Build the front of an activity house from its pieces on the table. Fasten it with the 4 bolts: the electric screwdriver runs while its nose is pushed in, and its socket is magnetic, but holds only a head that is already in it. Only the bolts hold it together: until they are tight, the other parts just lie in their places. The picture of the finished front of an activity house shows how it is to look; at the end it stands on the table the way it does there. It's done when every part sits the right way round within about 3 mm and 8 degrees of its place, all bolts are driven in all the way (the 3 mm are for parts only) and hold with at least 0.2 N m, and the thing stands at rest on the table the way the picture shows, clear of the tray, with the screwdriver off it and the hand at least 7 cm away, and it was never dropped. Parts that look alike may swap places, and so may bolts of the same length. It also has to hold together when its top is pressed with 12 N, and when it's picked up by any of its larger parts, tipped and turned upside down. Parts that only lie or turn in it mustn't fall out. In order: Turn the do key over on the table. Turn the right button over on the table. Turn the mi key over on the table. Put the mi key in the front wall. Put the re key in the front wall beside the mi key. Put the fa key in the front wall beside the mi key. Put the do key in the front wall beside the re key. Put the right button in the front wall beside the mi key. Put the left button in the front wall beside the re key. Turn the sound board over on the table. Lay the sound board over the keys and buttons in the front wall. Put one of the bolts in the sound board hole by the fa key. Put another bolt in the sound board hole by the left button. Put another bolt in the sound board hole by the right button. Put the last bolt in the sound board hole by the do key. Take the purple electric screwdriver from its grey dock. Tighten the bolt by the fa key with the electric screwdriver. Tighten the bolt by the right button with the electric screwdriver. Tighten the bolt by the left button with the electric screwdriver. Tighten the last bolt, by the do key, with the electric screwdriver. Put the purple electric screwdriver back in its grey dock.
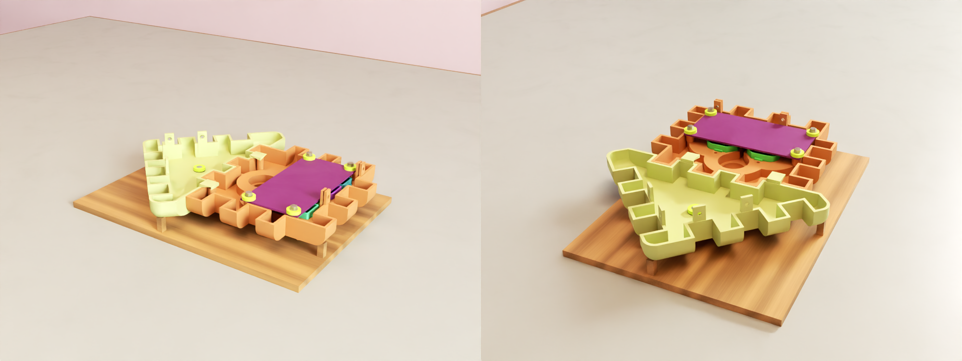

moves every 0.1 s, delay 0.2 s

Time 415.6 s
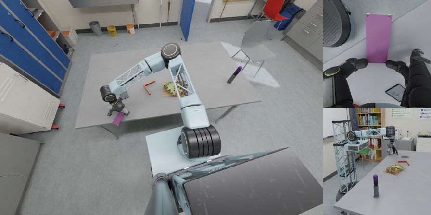C561 R413714353500600500408500540046t500463659i530602674m500533661r470595676e514609396

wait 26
R501501500t500504499m500493498
R501504500t500503499i500506496m500494498
R501508499i500507496m500495498r500502499
R501510499500499500500i500508495r500504498
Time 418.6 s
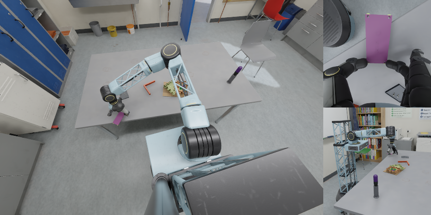C561 R413714353500600500408500540046t500463659i530602674m500532661r470595676e514610396

R501509499i500508495r500506497
R501506499r500506497
R500504499500500500500t500502499i500501499m500497499r500503499
R499503500t500501500i500498501m500499500r500498501
